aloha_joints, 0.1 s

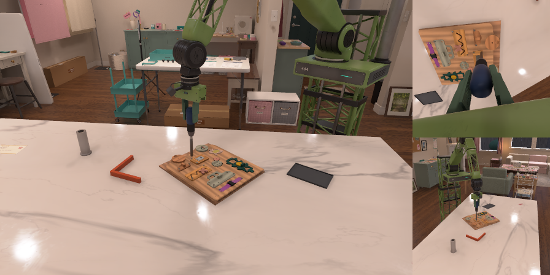R joints 9 52 99 1 28 -19, 887 -131 195, 1 0 -100, 17 -99 0, 34. Torso joints 816. Base. Camera 1478 572 593, -62 -64 -45, -72 69 0
[0.157, 0.914, 1.732, 0.012, 0.481, -0.338, 0.33, 0.816, 0.000, 0.000, 0.000]

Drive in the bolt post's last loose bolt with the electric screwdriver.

[0.157, 0.922, 1.732, 0.012, 0.472, -0.338, 0.23, 0.816, 0.000, 0.000, 0.000]
